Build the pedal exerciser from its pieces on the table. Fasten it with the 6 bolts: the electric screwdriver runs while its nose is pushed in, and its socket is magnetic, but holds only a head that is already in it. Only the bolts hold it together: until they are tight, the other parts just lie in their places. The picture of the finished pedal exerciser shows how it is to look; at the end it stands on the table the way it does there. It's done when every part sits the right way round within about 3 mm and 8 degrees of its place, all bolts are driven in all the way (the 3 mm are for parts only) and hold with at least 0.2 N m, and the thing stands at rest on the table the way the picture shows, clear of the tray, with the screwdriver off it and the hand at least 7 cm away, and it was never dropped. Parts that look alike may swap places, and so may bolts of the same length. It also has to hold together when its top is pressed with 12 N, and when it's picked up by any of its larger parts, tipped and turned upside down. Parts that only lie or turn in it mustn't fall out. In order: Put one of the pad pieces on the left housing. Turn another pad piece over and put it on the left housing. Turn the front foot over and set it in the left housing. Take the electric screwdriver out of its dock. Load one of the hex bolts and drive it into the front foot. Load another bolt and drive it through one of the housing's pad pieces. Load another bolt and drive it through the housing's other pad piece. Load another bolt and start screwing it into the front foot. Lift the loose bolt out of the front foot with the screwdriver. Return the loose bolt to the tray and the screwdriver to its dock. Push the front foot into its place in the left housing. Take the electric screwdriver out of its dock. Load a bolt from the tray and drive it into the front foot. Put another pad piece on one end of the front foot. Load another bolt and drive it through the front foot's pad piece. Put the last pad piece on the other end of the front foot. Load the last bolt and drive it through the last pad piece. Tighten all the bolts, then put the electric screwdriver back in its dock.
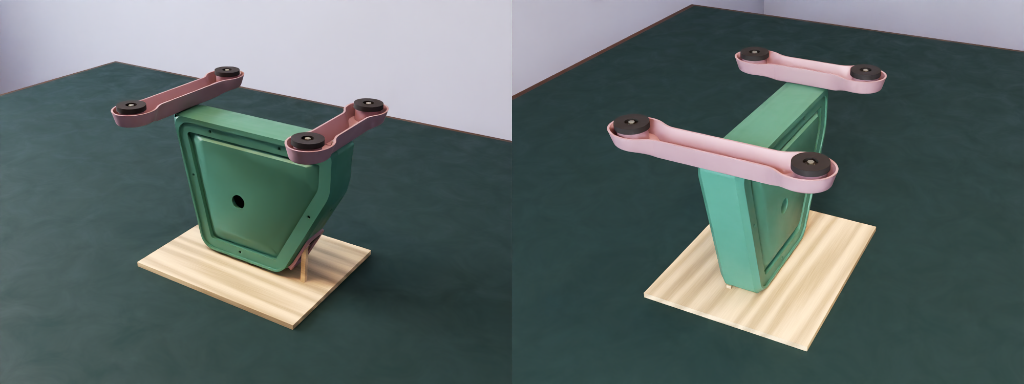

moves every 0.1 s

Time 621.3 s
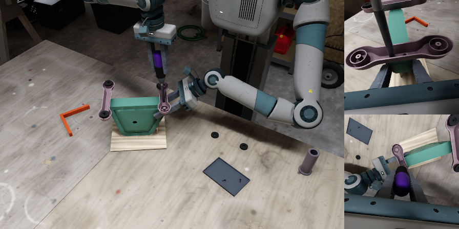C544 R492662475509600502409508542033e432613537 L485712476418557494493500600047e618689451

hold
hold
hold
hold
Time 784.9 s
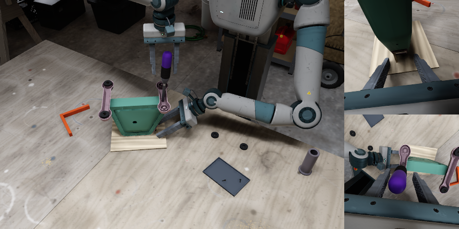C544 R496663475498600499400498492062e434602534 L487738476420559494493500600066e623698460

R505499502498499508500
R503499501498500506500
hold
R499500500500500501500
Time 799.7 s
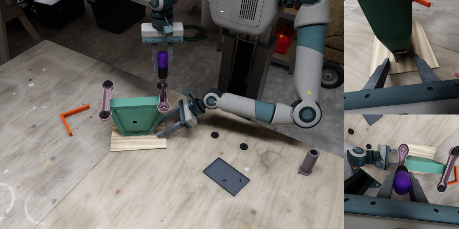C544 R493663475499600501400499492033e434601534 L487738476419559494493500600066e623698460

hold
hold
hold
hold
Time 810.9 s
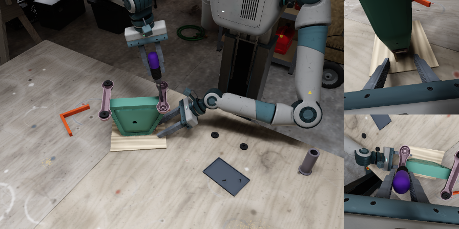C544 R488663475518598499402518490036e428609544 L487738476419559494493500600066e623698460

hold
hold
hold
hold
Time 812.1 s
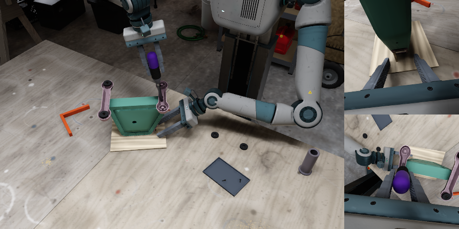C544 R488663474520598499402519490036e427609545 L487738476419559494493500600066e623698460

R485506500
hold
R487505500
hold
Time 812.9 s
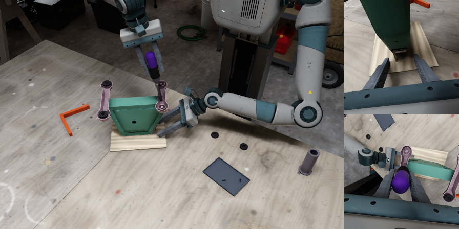C544 R487663475525597499404524490039e426611547 L487737476419558494493500600066e623698460

hold
hold
hold
hold
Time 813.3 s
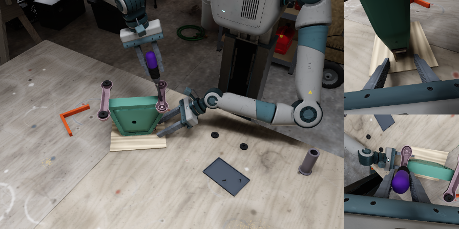C544 R487663475525597499404525490039e426611547 L487737477419558494493500600066e623698460

hold
hold
hold
hold
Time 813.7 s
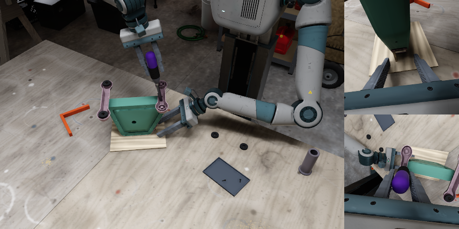C544 R487663475525597499404525490040e426611547 L487737477419558494493500600066e623698460

hold
hold
hold
hold
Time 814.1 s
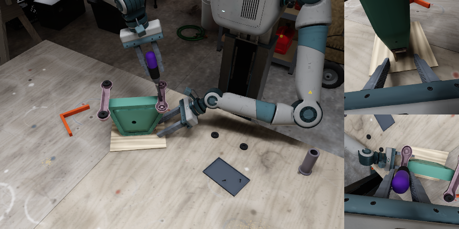C544 R487663475525597499404525490040e426611547 L487737477419558494493500600066e623698460

hold
hold
hold
hold
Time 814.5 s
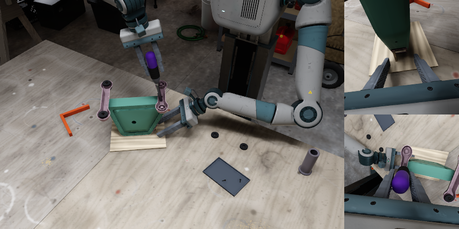C544 R487663475525597499404525490040e426611547 L487737477419558494493500600066e623698460

hold
hold
hold
hold
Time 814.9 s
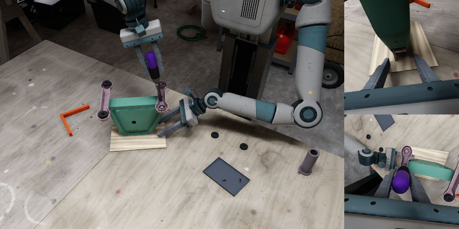C544 R487663475525597499404525490040e426611547 L487737477419558494493500600066e623698460

hold
hold
hold
hold
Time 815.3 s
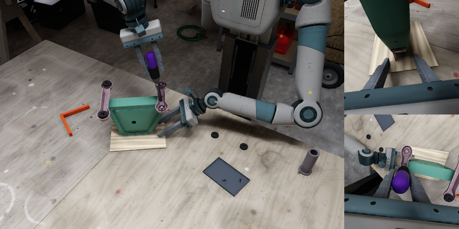C544 R487663475525597499404525490040e426611547 L487737477419558494493500600066e623698460

hold
hold
hold
hold
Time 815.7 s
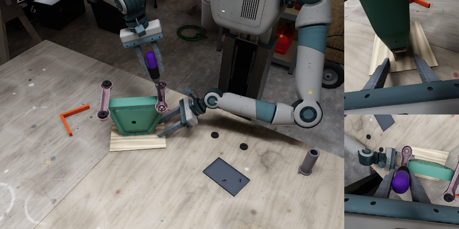C544 R487663475525597499404525490040e426611547 L487737477419558494493500600066e623698460

hold
hold
hold
hold
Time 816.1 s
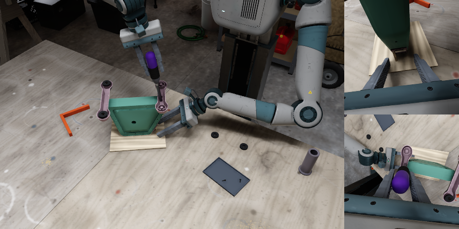C544 R487663475525597499404525490040e426611547 L487737477419558494493500600066e623698460

hold
hold
hold
hold
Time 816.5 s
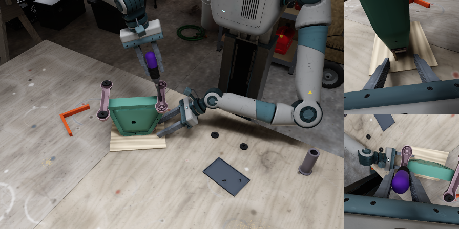C544 R487663475525597499404525490040e426611547 L487737477419558494493500600066e623698460

R488506500
R488505500
hold
hold
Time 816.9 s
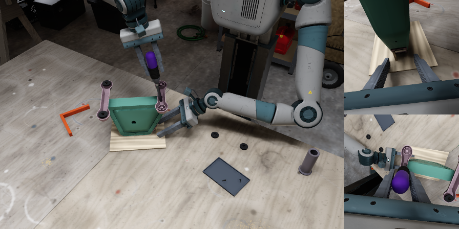C544 R487663475525597500404525490040e426611547 L487737477419558494493500600066e623698460

hold
hold
hold
R490505500503501495500
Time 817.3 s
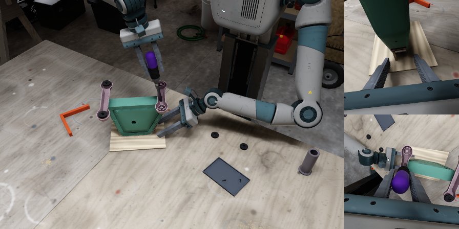C544 R487663475525597499404525490040e426611547 L487737477419559494493500600066e623698460

R492504500502501497500
R494504501502502499500
R494503501502502499500
R495502501502502500500
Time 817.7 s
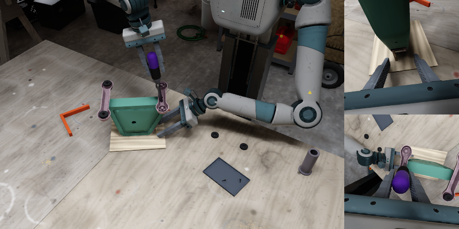C544 R488663475521598499403521490038e427610546 L487738477419559494493500600066e623698460

R496501501502501501500
R498501501502501502500
R500501501502501501490
R503501501501501501490e503494495
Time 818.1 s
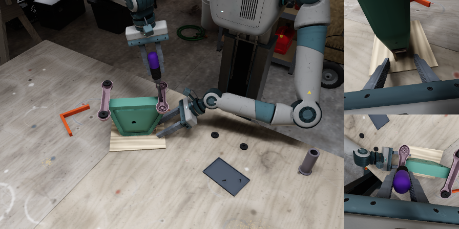C544 R488663475515599499401515491035e428608543 L487738476420559494493500600066e623698460

R505500501501501502490
R508500501501500503490
R511500501500500504490
R513500502500500505490
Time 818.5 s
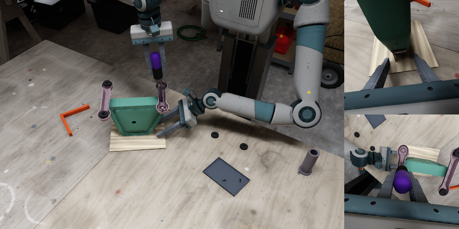C544 R490663475508600499401508492033e430604540 L486738476420559494493500600066e623698460

R514500502500500505490
R514500502500500507490
R513500501500500507500
R510500501
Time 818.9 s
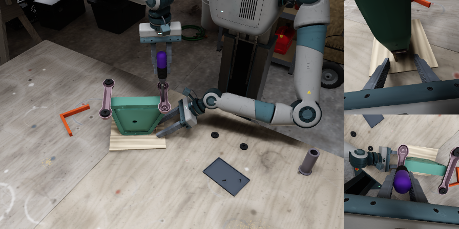C544 R493663475502600499400501492033e433602536 L487738476419559494493500600066e623698460

hold
hold
R504501500500499498500
hold
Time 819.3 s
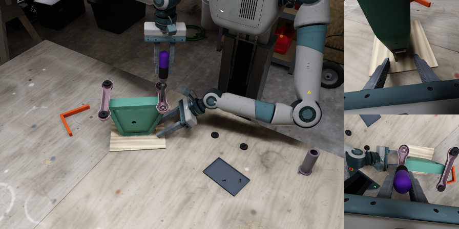C544 R494663475495600499400495492033e435600533 L487738476419559494493500600066e623698461

hold
hold
hold
hold
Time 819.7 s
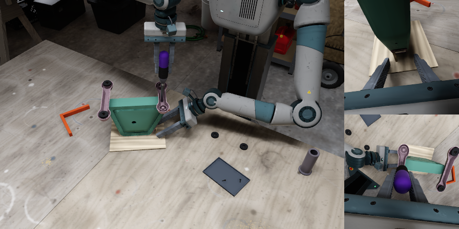C544 R494663475495600499400495492033e435600533 L487738476420559494493500600066e623698461

hold
hold
hold
hold
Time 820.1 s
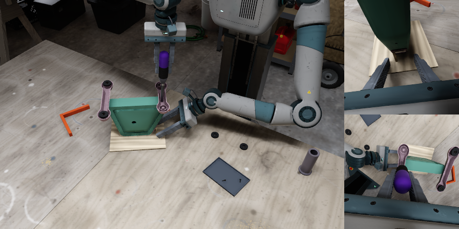C544 R494663475495600499400495492033e435600533 L487738476420559494493500600066e623698461

hold
Le496504504
hold
R503501499
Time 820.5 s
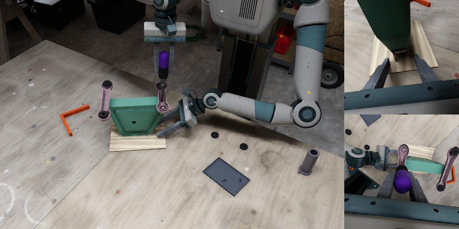C544 R494663475495600499400495492033e435600533 L487738476420559494493500600066e623698461

hold
hold
hold
hold
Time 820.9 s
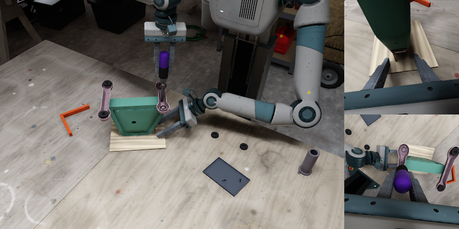C544 R494662475495600499400495492033e435600533 L487738476419559494493500600066e623698461

hold
hold
hold
hold
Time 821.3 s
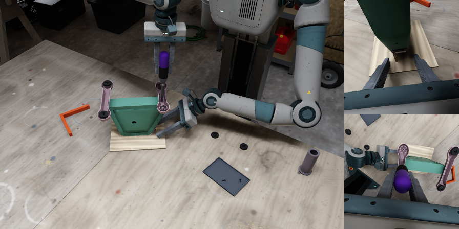C544 R494662475495600499400495492033e436600533 L487738476419559494493500600066e623698461

hold
hold
hold
hold
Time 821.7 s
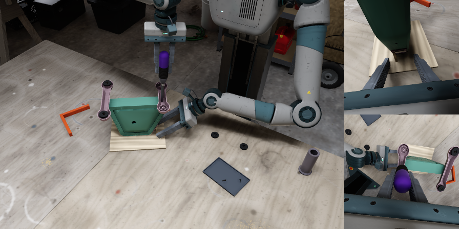C544 R494662475495600499400495492033e435600533 L487738476419559494493500600066e623698461

hold
hold
hold
hold
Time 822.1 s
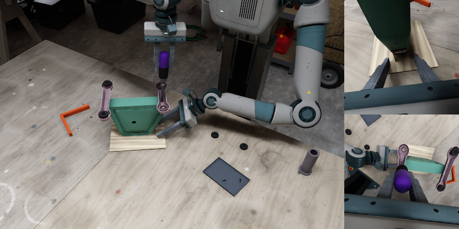C544 R494662475495600499400495492033e435600533 L487738476419559494493500600066e623698461

hold
hold
hold
R502502499499500496529
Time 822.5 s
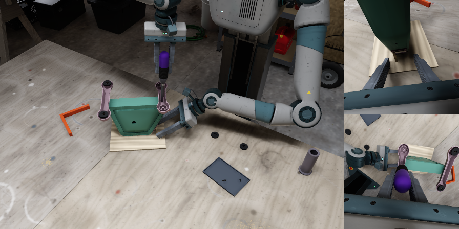C544 R494662475495600499400495492032e436600533 L487738476419559494493500600066e623698461

hold
hold
hold
hold
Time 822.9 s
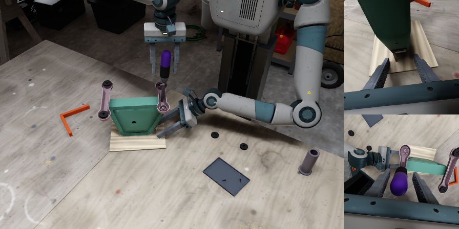C544 R495663475498600499400498492062e435601534 L487738476419559494493500600066e623698461

R499501500500500499500
R500501499
R499501499500500501500
R499500499500500503500
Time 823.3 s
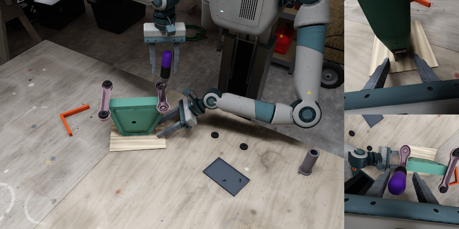C544 R495663475498600499400498492062e435601534 L487738476419559494493500600066e623698461

R498500500500500504500
R499500500
hold
hold
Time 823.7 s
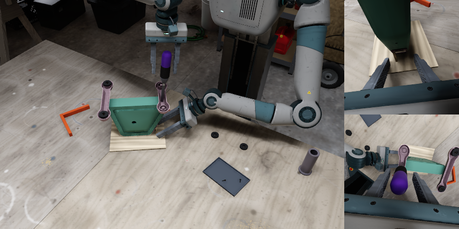C544 R495663475495600498400495492062e436600533 L487738476419559494493500600066e623698461

hold
hold
hold
hold
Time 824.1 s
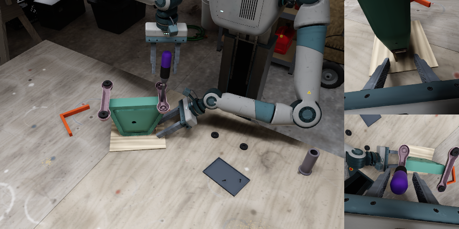C544 R495663475495600499400494492062e436600533 L487738476419559494493500600066e623698461

hold
hold
hold
hold
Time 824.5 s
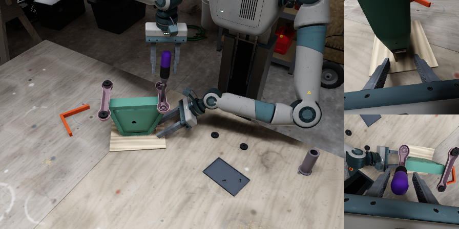C544 R495663475495600499400494492062e436600533 L487738476419559494493500600066e623698461

hold
hold
hold
hold
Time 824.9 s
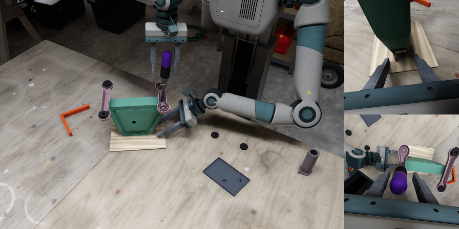C544 R495663475495600499400494492062e436600533 L487738476419559494493500600066e623698461

hold
hold
hold
hold
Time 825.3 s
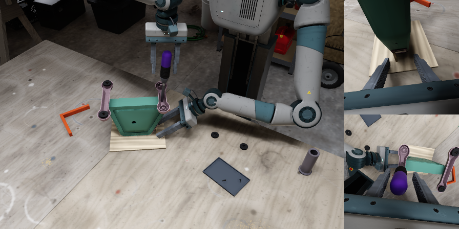C544 R495663475495600499400494492062e436600533 L487738476419559494493500600066e623698461

hold
hold
hold
hold
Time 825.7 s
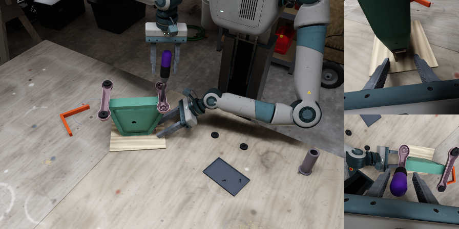C544 R495663475495600499400494492062e436600533 L487738476419559494493500600066e623698461

hold
hold
hold
hold
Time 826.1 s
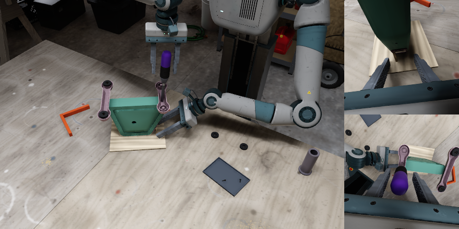C544 R495663475495600499400494492062e436600533 L487738476419559494493500600066e623698461

hold
hold
hold
hold
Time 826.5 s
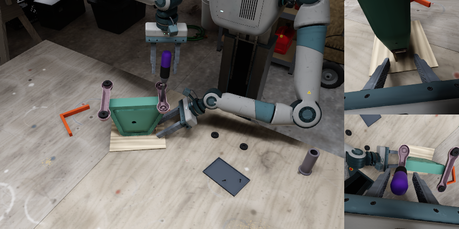C544 R495663475495600499400494492062e436600533 L487738476419559494493500600066e623698461

hold
hold
hold
hold
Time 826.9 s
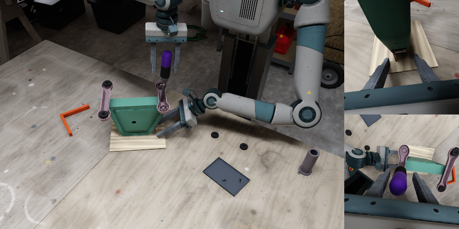C544 R495663475495600499400494492062e436600533 L487738476419559494493500600066e623698461

hold
hold
hold
hold
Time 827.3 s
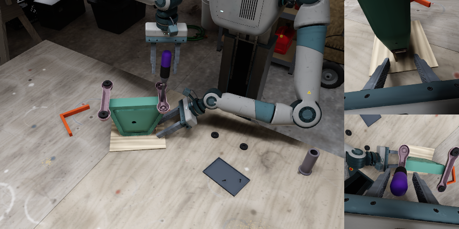C544 R495663475495600499400494492062e436600533 L487738476419559494493500600066e623698461

hold
hold
hold
hold
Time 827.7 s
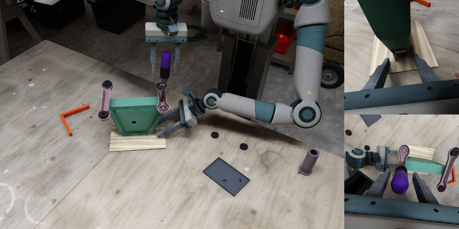C544 R495663475495600499400494492062e436600533 L487738476419559494493500600066e623698461

hold
hold
hold
hold
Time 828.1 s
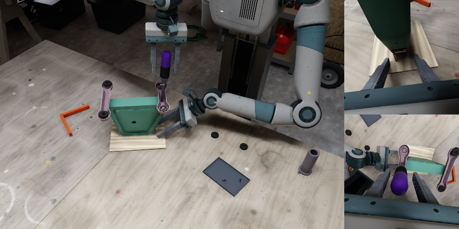C544 R495663475495600499400494492062e436600533 L487738476419559494493500600066e623698461

hold
hold
hold
hold
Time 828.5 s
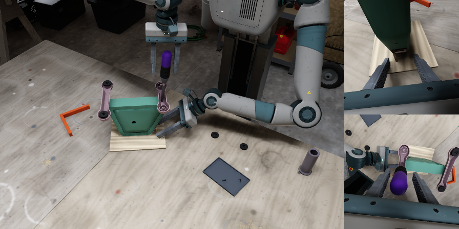C544 R495663475495600499400494492062e436600533 L487738476419559494493500600066e623698461

hold
hold
hold
hold
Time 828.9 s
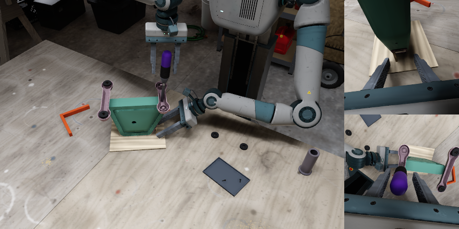C544 R495663475495600499400494492062e436600533 L487738476419559494493500600066e623698461

hold
hold
hold
hold
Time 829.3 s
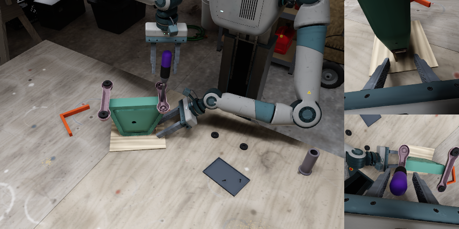C544 R495663475495600499400494492062e436600533 L487738476419559494493500600066e623698461

hold
hold
hold
hold
